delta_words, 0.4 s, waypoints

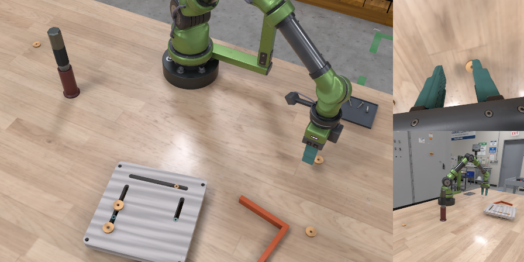R 292 903 678, 0 100 0, 51 0 86, 42. Camera 957, 0 77 64, 100 -1 0

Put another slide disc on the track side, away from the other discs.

R right 25 down 20 away 10 ccw 4
